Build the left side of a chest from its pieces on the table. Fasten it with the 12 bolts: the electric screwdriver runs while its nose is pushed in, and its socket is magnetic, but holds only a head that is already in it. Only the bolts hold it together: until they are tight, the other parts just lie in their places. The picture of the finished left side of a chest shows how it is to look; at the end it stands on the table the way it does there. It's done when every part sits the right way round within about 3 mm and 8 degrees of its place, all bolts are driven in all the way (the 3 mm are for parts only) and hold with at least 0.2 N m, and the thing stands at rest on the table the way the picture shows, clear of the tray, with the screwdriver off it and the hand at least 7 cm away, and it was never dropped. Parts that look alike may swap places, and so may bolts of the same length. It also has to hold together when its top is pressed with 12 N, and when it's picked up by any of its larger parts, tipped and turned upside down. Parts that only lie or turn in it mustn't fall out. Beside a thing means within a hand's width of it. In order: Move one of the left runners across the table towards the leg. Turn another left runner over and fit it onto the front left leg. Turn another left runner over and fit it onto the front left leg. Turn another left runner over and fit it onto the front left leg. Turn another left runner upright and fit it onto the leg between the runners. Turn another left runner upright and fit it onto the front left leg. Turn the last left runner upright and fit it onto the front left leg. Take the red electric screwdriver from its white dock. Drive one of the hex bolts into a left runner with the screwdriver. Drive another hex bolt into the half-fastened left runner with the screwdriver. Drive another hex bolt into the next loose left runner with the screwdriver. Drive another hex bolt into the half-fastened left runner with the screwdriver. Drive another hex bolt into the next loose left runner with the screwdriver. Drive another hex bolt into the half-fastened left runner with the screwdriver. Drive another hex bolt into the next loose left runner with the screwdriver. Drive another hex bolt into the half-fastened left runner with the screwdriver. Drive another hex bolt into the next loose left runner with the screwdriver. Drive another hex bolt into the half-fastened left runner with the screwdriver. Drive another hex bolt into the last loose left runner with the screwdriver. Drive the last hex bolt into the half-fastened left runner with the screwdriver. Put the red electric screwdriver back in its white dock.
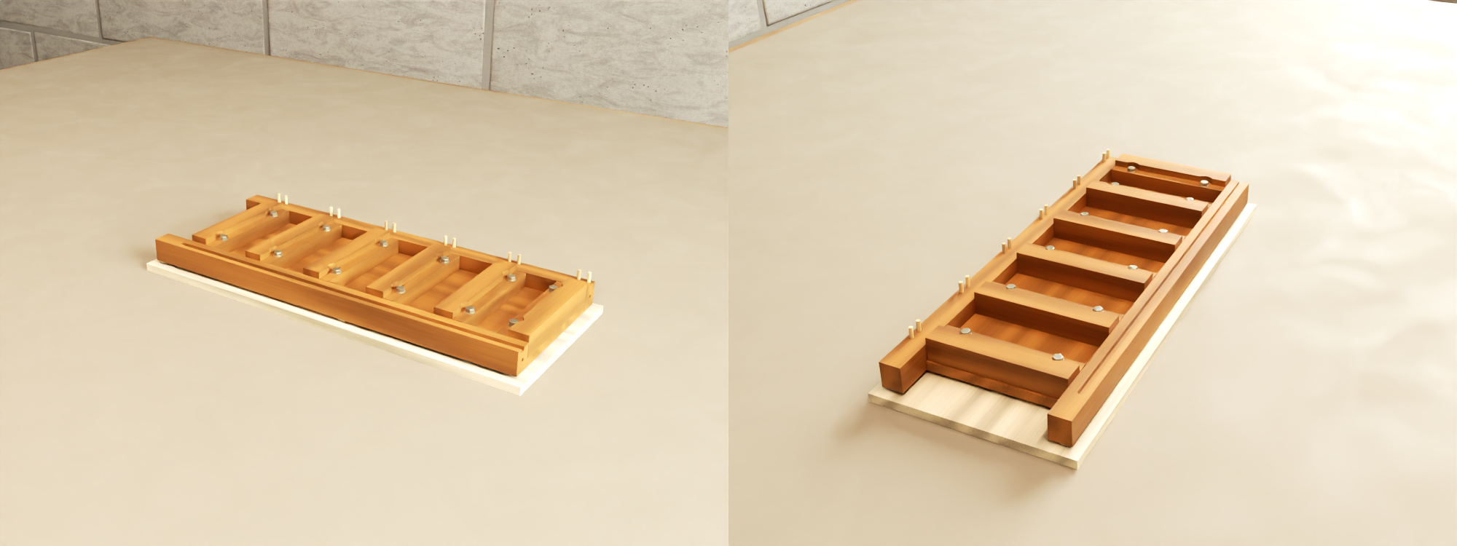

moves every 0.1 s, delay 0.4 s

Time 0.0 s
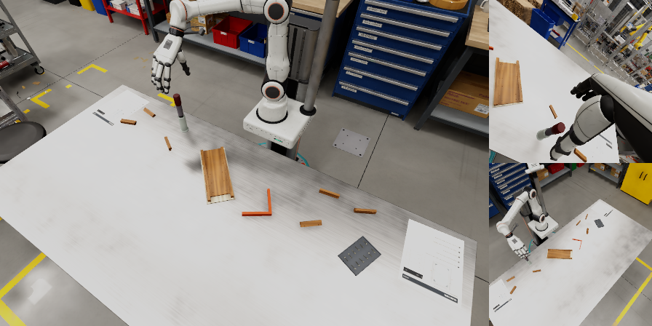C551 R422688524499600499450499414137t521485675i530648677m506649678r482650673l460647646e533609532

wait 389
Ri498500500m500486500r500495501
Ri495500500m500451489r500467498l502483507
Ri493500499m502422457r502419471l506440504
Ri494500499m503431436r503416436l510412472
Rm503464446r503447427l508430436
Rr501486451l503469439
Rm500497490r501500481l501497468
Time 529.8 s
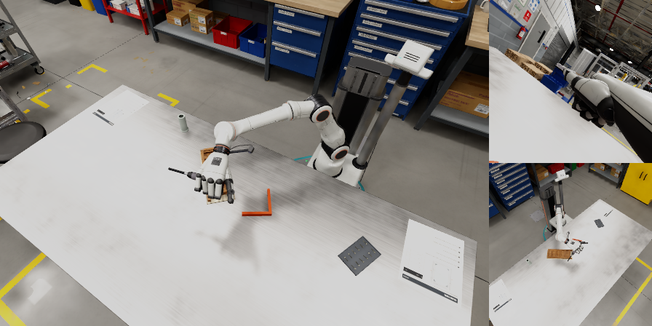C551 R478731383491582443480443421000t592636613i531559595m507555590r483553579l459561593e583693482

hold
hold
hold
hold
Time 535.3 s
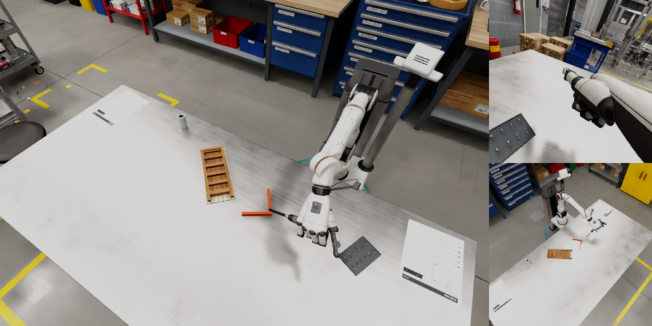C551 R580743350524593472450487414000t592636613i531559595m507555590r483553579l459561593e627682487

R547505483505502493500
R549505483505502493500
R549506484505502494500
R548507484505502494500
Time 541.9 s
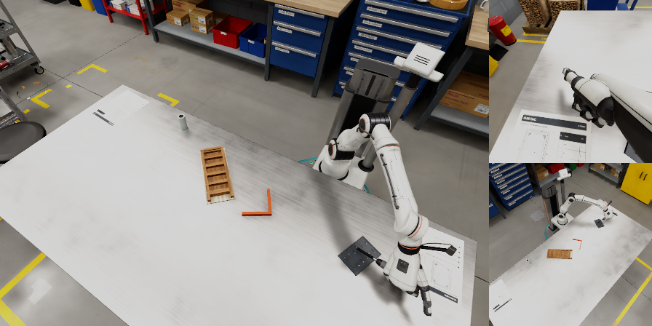C551 R664766321561579494445537425000t592636613i531559595m507555590r483553579l459561593e633690454

R499496502
hold
R499497501
Rr500501497
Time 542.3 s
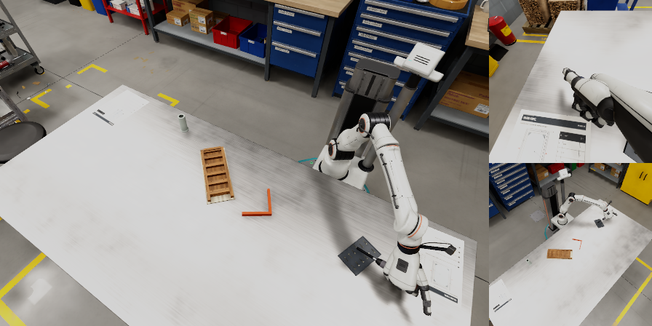C551 R664765321561579494445537425000t592636613i531559595m507555590r483553579l459561593e633690454

R500497500
R502498499
R503498498
R503498498
R502497498
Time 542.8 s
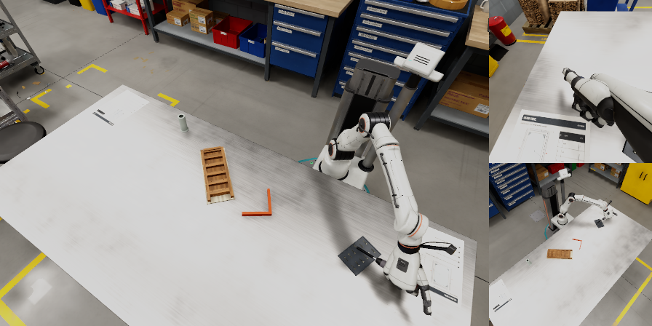C551 R664765321561579494445537425000t592636613i531559595m507555590r483553579l459561593e633690455

R501497499
hold
R500498501
hold
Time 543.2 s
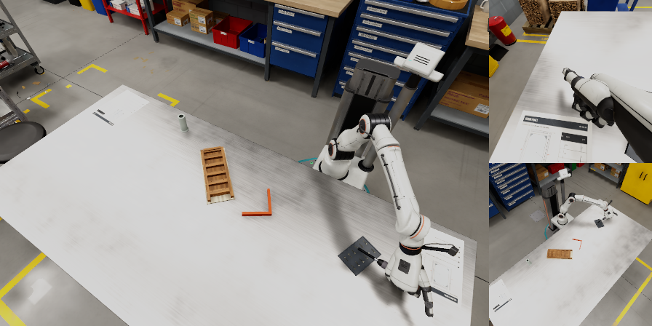C551 R665765320561579494445537425000t592636613i531559595m507554590r483552578l459561593e633691453

hold
hold
hold
hold
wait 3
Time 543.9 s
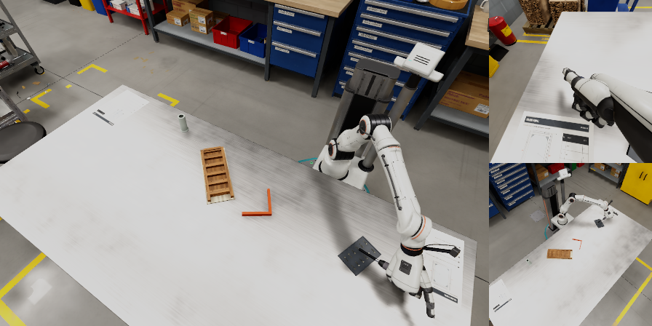C551 R666764319561579494445537425000t592636613i531559595m507554590r483552578l459561593e633691453

hold
hold
hold
hold
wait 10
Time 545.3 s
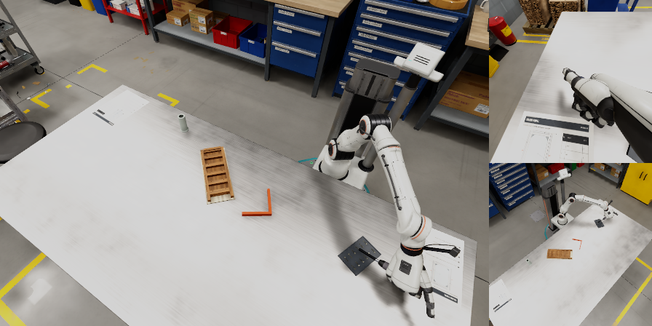C551 R666764319561579494445537425000t592636613i531559595m507554590r483552578l459561593e633691453

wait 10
R499497501
R498490501
R496481502
R490475504499501501500
R483473506497502500500
R474473509496502499500
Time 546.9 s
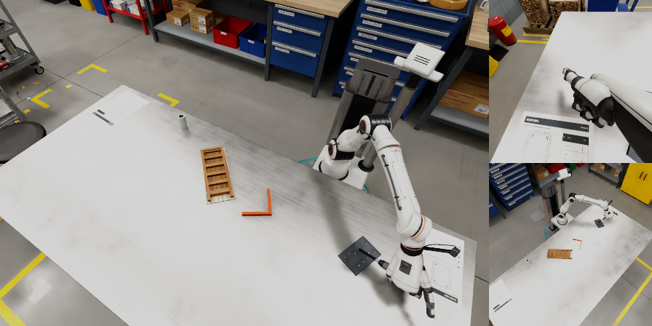C551 R666764319561579494445537425000t592636613i531559595m507554590r483552578l459561593e633691453

R465475511495502499500
R458476513494503498500
R454476515493504498500
R453479517493504498500
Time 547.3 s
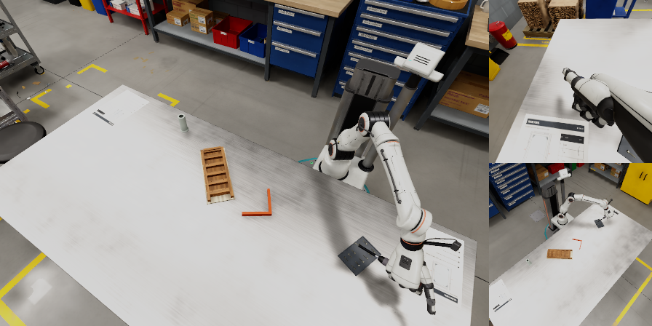C551 R662755320561579491444535425000t592636613i531559595m507554590r483552578l459561593e632689456

R453481518493504498500
R454483518493504498500
R452482519492504498500
R452482519492504498500
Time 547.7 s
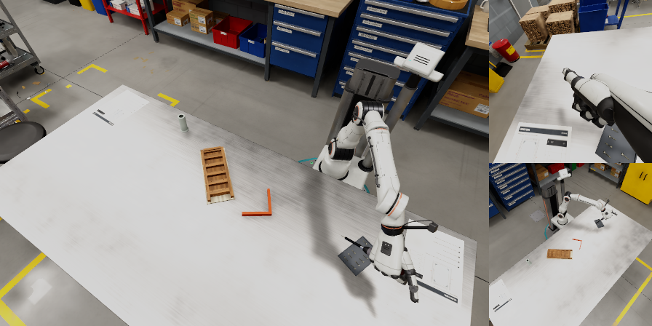C551 R645745325563575481442530425000t592636613i531559595m507554590r483552578l459561593e628685468

R452481519493504498500
R453482519494504498500m500503495
R453484520493504498500
R454485520493504498500
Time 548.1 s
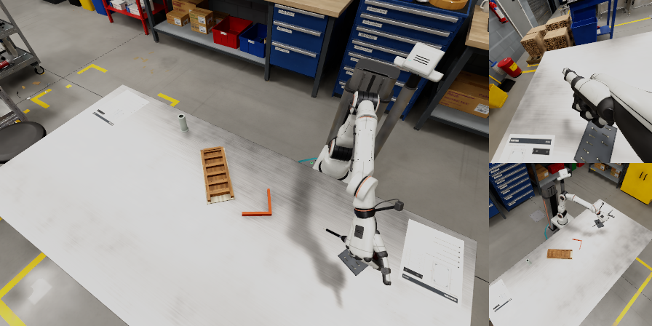C551 R621736333566567466438522425000t592636613i531559595m507554590r483552578l459561593e626682482

R453484520493504498500
R454484520493504498500
R454485521493504498500
R455485521494504497500
